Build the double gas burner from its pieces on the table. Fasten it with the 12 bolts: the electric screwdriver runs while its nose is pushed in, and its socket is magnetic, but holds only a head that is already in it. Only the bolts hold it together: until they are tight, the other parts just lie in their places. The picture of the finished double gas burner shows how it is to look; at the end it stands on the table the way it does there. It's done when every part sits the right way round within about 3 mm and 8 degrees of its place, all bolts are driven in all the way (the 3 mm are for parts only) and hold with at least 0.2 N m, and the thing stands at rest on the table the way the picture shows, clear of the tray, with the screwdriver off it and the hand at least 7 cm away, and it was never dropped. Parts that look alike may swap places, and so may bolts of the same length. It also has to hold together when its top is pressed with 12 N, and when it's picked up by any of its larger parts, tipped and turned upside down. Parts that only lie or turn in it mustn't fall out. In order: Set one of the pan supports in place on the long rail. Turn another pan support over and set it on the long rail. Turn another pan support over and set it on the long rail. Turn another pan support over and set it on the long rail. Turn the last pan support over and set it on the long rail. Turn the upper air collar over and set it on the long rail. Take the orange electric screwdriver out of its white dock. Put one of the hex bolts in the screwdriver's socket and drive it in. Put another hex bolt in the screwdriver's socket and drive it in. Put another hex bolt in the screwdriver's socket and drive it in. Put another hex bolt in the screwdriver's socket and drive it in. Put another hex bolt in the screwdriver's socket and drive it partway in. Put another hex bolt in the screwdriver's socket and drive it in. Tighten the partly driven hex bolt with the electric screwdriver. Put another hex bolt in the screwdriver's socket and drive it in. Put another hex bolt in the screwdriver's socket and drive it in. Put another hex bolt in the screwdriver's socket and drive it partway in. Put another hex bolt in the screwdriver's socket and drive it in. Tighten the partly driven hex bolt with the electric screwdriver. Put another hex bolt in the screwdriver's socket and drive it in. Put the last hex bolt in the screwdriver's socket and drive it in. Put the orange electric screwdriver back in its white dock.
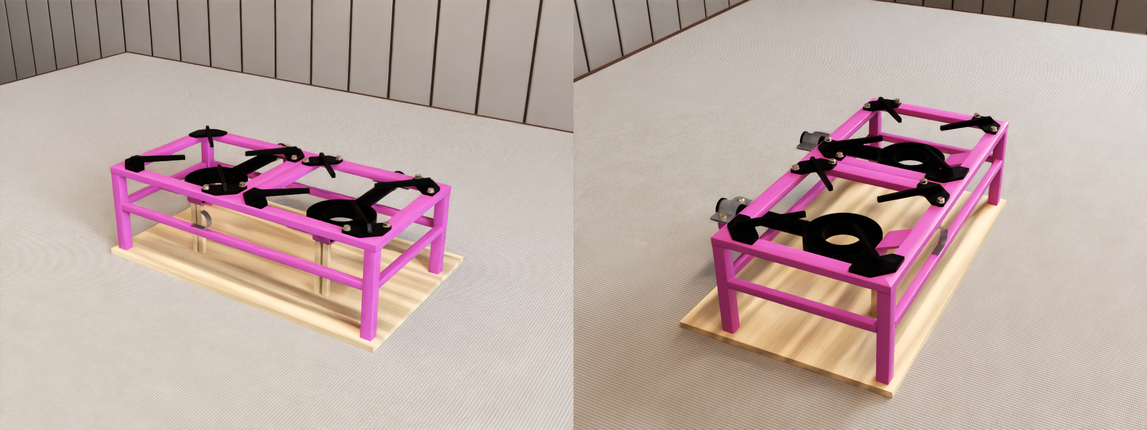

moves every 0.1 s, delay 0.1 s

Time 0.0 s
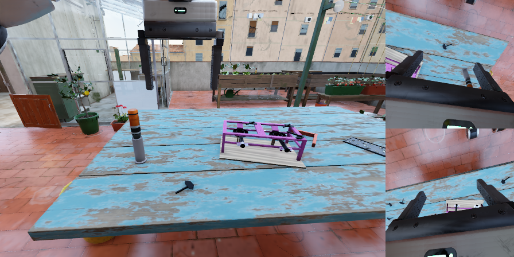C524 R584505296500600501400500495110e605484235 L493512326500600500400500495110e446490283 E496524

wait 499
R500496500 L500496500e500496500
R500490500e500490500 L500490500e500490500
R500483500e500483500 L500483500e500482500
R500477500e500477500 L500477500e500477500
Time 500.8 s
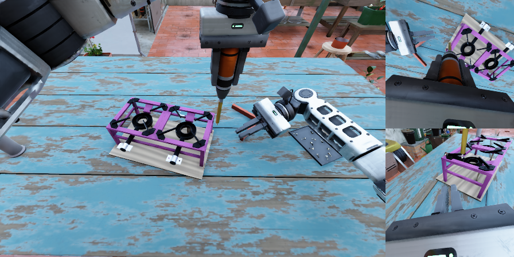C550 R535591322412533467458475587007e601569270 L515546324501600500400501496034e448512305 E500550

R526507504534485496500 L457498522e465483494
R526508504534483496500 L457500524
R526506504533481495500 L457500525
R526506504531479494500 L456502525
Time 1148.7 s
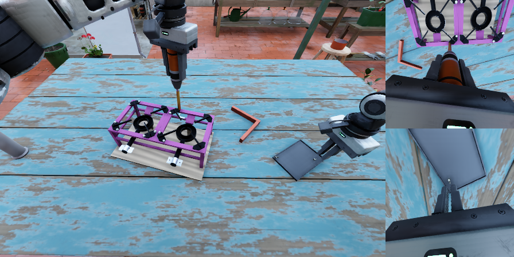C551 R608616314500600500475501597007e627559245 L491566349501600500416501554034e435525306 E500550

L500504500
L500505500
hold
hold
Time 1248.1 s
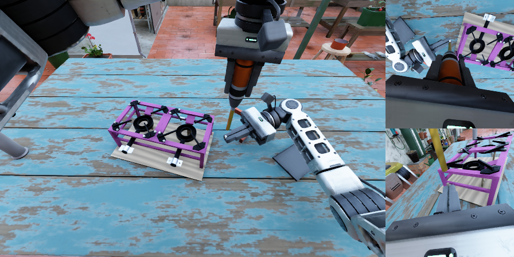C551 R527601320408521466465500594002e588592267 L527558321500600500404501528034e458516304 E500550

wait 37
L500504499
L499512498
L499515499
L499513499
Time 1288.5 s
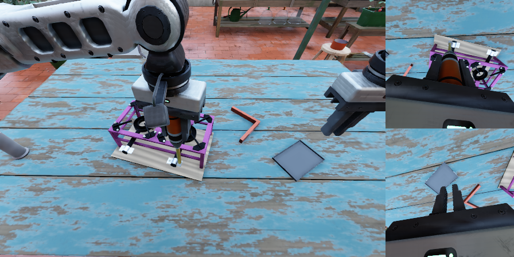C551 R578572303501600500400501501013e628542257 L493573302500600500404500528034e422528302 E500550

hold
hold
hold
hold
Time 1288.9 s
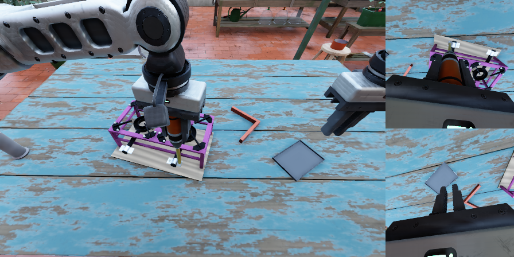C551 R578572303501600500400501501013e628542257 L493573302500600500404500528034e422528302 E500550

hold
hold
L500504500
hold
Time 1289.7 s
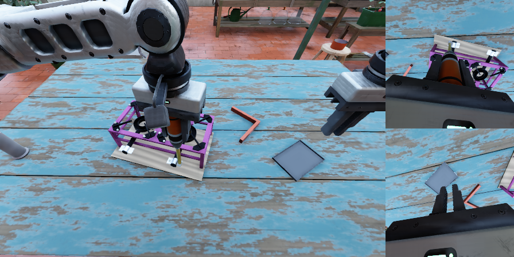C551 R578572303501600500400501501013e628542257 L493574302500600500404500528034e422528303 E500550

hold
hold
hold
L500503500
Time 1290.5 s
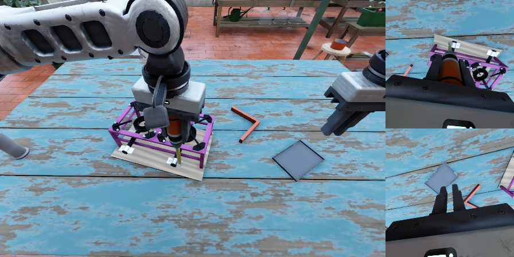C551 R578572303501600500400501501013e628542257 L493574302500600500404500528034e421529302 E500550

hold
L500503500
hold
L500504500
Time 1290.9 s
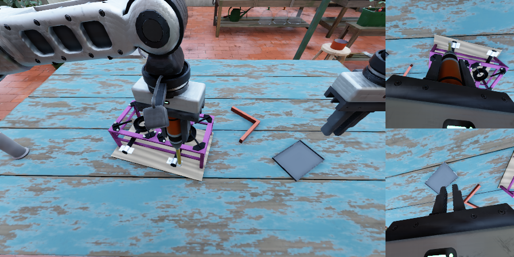C551 R578572303501600500400501501013e628542257 L493574302500600500404500528034e421529302 E500550

hold
hold
L500503500
hold
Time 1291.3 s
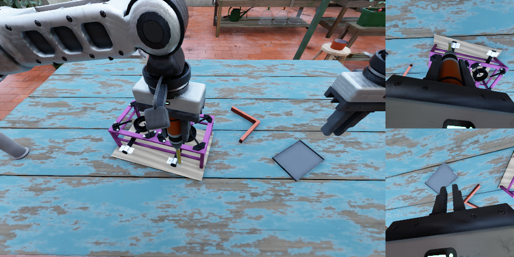C551 R578572303501600500400501501013e628542257 L493574302500600500404500528034e422529303 E500550

hold
hold
hold
hold
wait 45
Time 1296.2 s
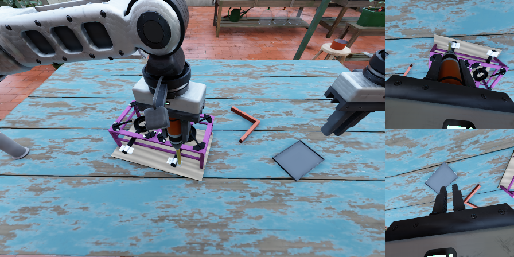C551 R578572303501600500400501501013e628542257 L493574302500600500404500528034e422529303 E500550

hold
hold
hold
hold
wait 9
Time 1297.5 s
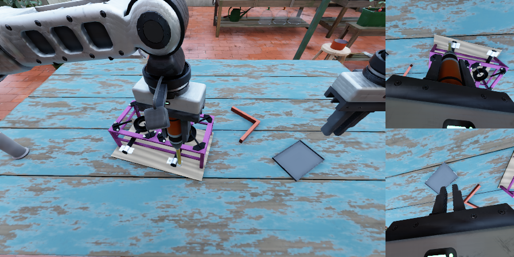C551 R578572303501600500400501501013e628542257 L493574302500600500404500528034e422529303 E500550

hold
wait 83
L500501500
L500497500
L496492500
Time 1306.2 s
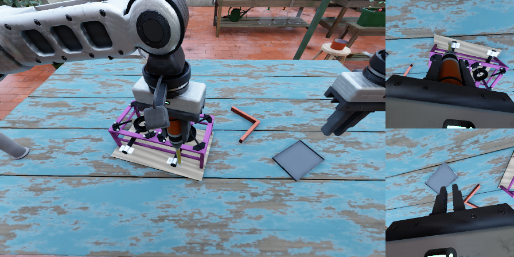C551 R578572303501600500400501501013e628542257 L493574302500600500404500528034e422529302 E500550

L489488501500501500500
L477484503
L468487504500502500500
L459491506500502500500
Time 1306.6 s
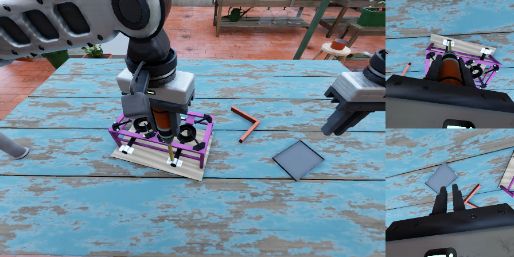C551 R578572303501600500400501501013e628542257 L487569303500600500404500530034e417527301 E500550

L452493507500503500500
L448493507500503500500
L447494506500503501500
L447495506500503501500
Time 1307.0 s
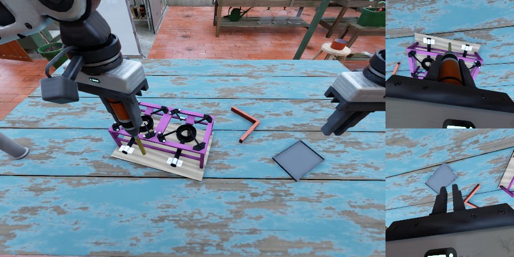C551 R578572303501600500400501501013e628542257 L466566306501600500406501534034e400528290 E500550

R500500500 L447496507500503500500
L447496507500503500500
L448496506500503501500
L449495506500503501500
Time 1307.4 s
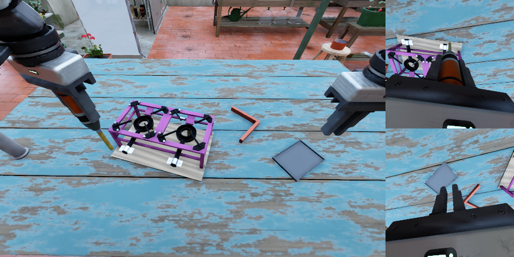C551 R578572303501600500400501501013e628542257 L443565308501600500408501538034e385530274 E500550

L449495507500503500500
L448495507500503500500
L448495507500503501500
L448496506500503501500
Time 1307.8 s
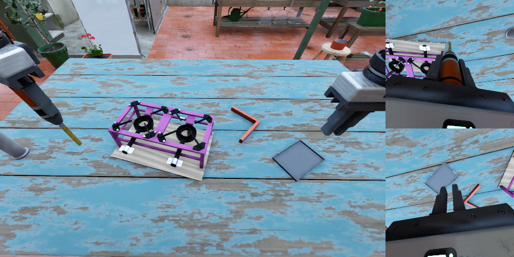C551 R578572303501600500400501501013e628542257 L421563311501600500409501542034e378532260 E500550

L447496506500503501500
L446496507500503501500
L447497508501503500500
L447497508501503500500
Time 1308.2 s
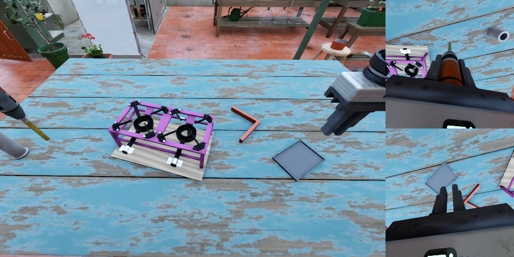C551 R578572303501600500400501501013e628542257 L398562314500600500411500546034e375532251 E500550

L447497509500504501500
L447495509500504501500
L448494508500503501500e502495506
Re500501501 L449494506501503501500
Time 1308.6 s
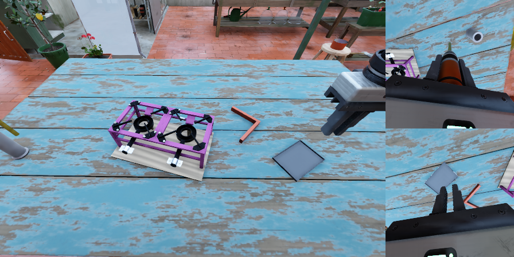C551 R578572303501600500400501501013e628542257 L375560318500600500414500551034e375532250 E500550

L452495505501503501500e503495511
Re500502501 L460497505500502501500
L470497505500502501500e504493512
Re499504501 L481502503
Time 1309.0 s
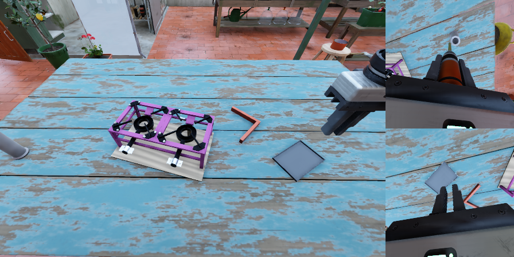C551 R578572303501600500400501501013e628541257 L356559319500600500415500553034e376530255 E500550

L491501504
L497502502
L500499502501501500500
hold
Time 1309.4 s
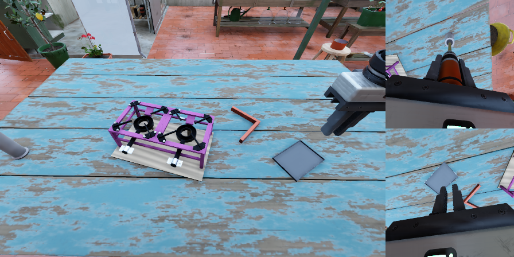C551 R578572303501600500400501501013e628542257 L352560320500600500416500554034e377530257 E500550

hold
hold
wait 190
L500502500
L501507500
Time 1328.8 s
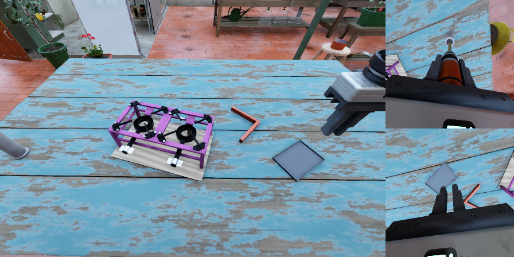C551 R578572303501600500400501501013e628542257 L352560320500600501416499555034e377530257 E500550

L501514500
L501520500
L500525500
L500529500
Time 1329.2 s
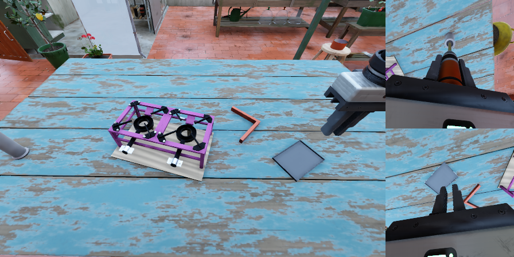C551 R578572303501600500400501501013e628542257 L352568321500600501416499555034e376532255 E500550

L500531500
L500530499
L500528500
L500525500
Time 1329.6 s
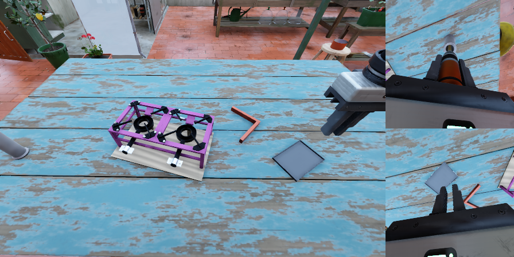C551 R578572303501600500400501501013e628542257 L352581320500600501416500555034e375535252 E500550

L500518500
L500512499
L500508500
L500507500
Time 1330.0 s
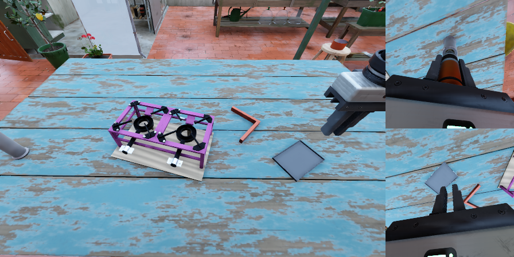C551 R578572303501600500400501501013e628542257 L352589320500600501416500555034e375537252 E500550

L501504500
L500502500
L501501500
hold
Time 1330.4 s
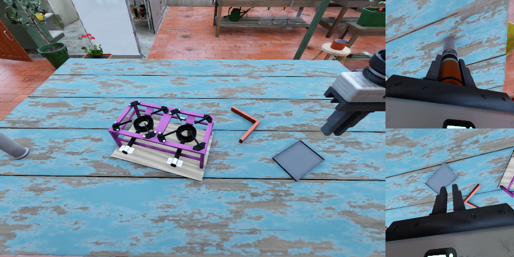C551 R578572303501600500400501501013e628542257 L352591321500600501416499555034e375537252 E500550

hold
hold
Le501510501
Re500500500
Le501505501
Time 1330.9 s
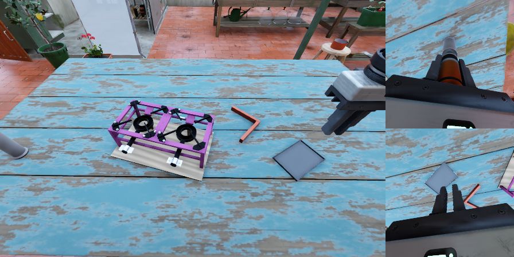C551 R578571303501600500400501501013e628542258 L352590321499600501416499555034e375538252 E500550

hold
hold
hold
L501501500500500499526
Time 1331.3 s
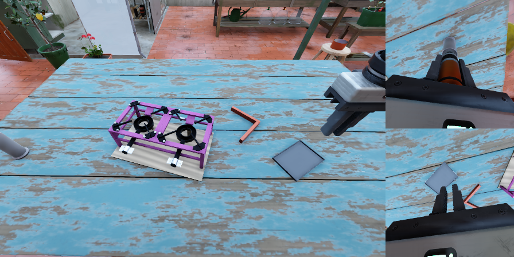C551 R578572303501600500400501501013e628542257 L352591321499600501416499555034e375540252 E500550

hold
hold
hold
L500499500
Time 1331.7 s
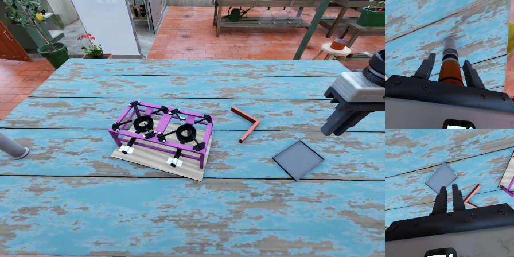C551 R578572303501600500400501501013e628542257 L352591321500600501416500555060e375540252 E500550

L500494500
L500488500
L500479499
L500472498
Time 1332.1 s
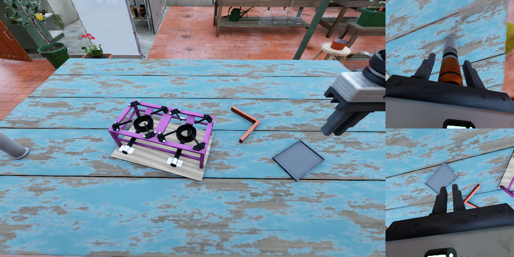C551 R578572303501600500400501501013e628542257 L352588321500600501416500555060e375539252 E500550

L500464499
L500461500
L500464501
L500470500
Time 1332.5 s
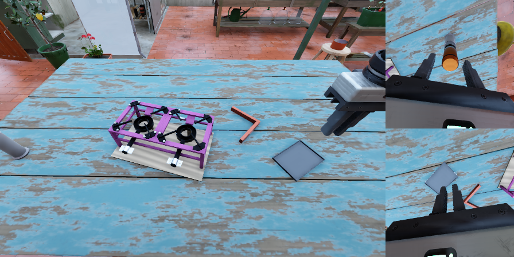C551 R578572303501600500400501501013e628542257 L352572320500600501416500555060e376537254 E500550

L500478500
L500486500
L500494500
hold
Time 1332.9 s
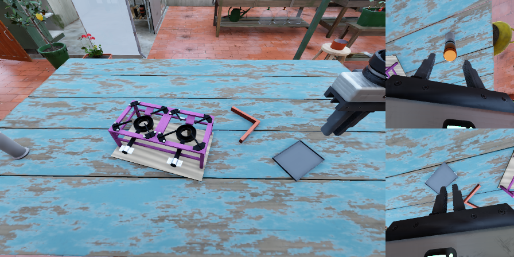C551 R578572303501600500400501501013e628542257 L352564320500600501416500555060e376535257 E500550

L500500500
hold
hold
hold
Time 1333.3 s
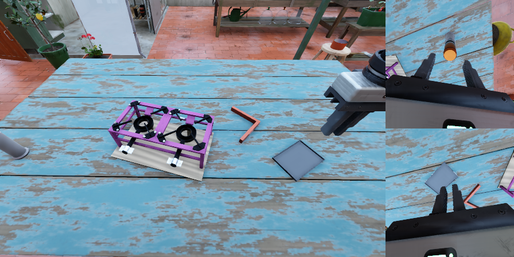C551 R578572303501600500400501501013e628542257 L352564320500600501416500555060e377535257 E500550

hold
hold
hold
hold
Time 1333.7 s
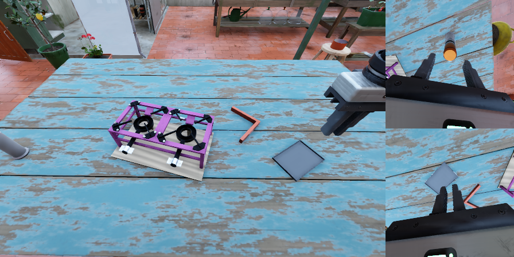C551 R578572303501600500400501501013e628542257 L352564320500600501416500555060e377535257 E500550

done
